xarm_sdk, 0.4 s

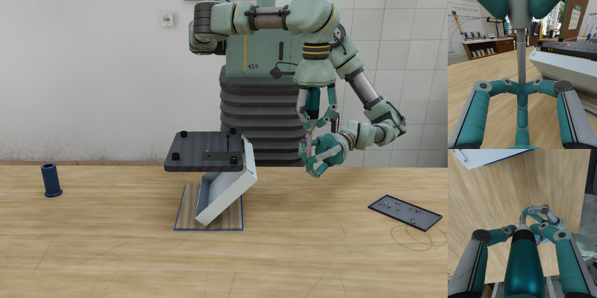R 544 85 240, 1 2 -100, -73 69 1, 23, tips 0 -19 146, 19 12 146, -14 8 146. L 544 81 133, 70 -71 -5, -60 -64 48, 0, tips 0 8 132, 7 -4 131, -6 -3 131. Base. Camera 1416 -90 515, -93 -4 -37, -4 100 -1
right.set_servo_cartesian([544.0, 85.5, 240.3, 179.4, 1.1, -133.3])
right.set_gripper_position(136)
right.move_thumb(0.0, -19.1, 145.8)
right.move_index(19.3, 11.7, 146.5)
right.move_middle(-14.3, 8.0, 146.1)
left.set_servo_cartesian([543.8, 81.2, 132.9, 96.5, -61.2, 39.1])
left.set_gripper_position(0)
left.move_thumb(0.0, 8.1, 131.8)
left.move_index(6.7, -3.7, 131.4)
left.move_middle(-6.2, -3.4, 130.9)
base.move(0.0, 0.0, 0.0)

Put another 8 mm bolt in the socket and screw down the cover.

right.set_servo_cartesian([543.5, 85.6, 240.7, 179.5, 1.0, -149.2])
right.set_gripper_position(46)
right.move_thumb(0.0, 6.1, 130.6)
right.move_index(-12.7, -9.1, 123.2)
right.move_middle(16.0, -9.3, 121.2)
left.set_servo_cartesian([543.8, 81.1, 133.1, 96.6, -61.2, 39.0])
left.move_thumb(0.0, 6.6, 130.3)
left.move_index(4.0, -2.1, 129.5)
left.move_middle(-4.1, -2.2, 129.2)
base.move(0.0, -0.1, 0.0)
